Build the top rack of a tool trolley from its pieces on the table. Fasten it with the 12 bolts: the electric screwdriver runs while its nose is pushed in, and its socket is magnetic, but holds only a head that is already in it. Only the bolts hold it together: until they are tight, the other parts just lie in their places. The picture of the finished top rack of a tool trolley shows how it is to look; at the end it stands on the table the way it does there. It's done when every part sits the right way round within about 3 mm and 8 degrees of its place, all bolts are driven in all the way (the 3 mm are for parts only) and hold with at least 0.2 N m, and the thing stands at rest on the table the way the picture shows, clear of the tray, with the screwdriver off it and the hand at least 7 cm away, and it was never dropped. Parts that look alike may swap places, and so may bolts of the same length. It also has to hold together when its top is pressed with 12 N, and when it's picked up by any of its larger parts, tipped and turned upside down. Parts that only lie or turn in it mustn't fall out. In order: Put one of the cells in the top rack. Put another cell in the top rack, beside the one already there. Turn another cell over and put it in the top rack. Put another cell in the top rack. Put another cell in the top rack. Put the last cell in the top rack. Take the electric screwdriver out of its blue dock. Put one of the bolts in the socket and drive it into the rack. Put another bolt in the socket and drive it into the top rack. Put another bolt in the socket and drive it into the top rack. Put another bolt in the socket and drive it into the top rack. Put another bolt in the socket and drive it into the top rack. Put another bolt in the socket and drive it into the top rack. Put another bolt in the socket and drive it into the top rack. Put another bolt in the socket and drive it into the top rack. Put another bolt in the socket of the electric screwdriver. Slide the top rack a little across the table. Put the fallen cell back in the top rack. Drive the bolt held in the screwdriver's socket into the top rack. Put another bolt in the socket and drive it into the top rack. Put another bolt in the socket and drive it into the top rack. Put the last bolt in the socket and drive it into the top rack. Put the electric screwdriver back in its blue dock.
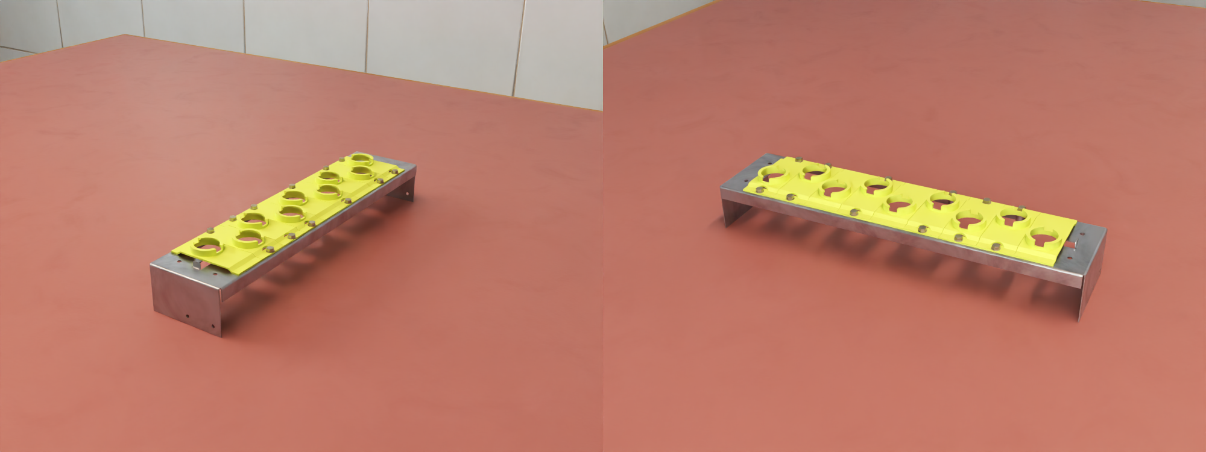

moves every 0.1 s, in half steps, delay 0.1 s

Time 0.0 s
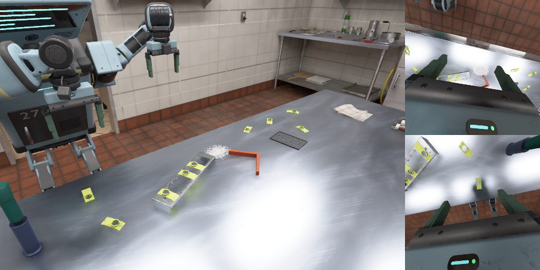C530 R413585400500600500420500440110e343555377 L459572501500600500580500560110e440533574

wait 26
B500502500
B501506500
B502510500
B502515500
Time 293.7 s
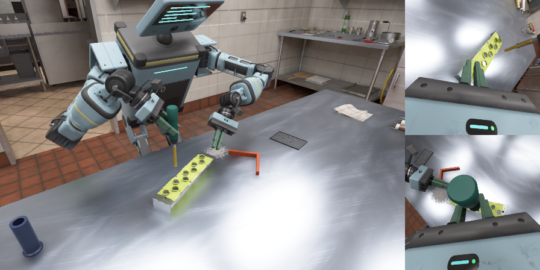C530 R479595420571570497495500400029e381604433 L514629448470561426413451495007e573586552

L578510538532458536500
L578510538532458536500
L581510537532456536500
L584510539531452533500
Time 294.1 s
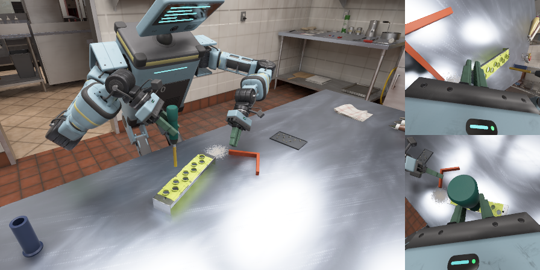C530 R479595420571570497495500400029e381604433 L532631456474571434438436455007e578584563

L585512542531450533500
L585510542529448532500
L583510541529446529500
L586510541530446527500e507484526
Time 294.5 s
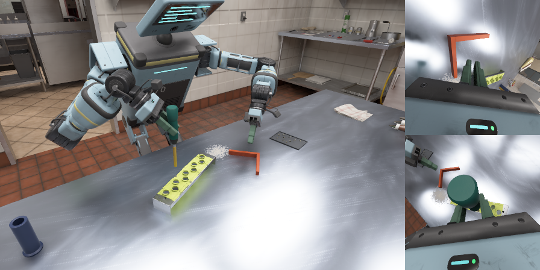C530 R479595420571570497495500400029e381604433 L551633465479579443478439424007e580583572

L586510541528446526500
L586508541527444525500
L586508541526442522500
L586508541526440522500
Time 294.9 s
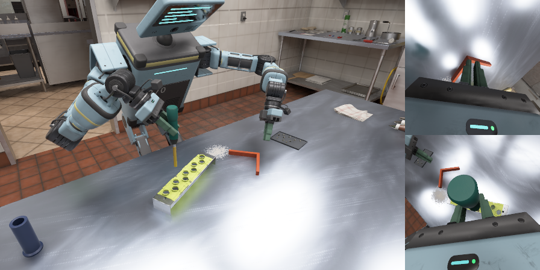C530 R479595420571570497495500400029e381604433 L569635474484587453525457413007e581580577

L584508539526440519500e501486506
L584508539522440517500
L583508541522438514500
L585508542522438514500
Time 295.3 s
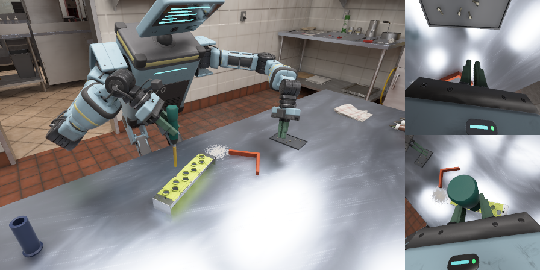C530 R479595420571570497495500400029e381604433 L588637483489592463567480429007e581578579

L585508542521438512500
L577512539519442511500e499492487
L564518533516450508500
L549526523512462503500
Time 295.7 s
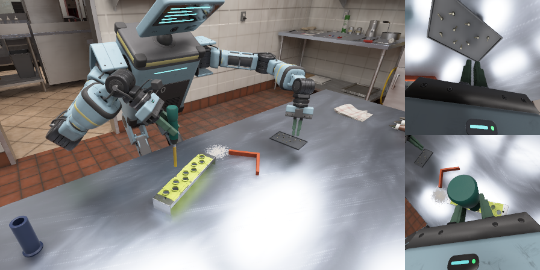C530 R479595420571570497495500400029e381604433 L606639492494597475594497466007e581577577

L531534516507476500500
L514532507503488499500
L507524504
L503512499
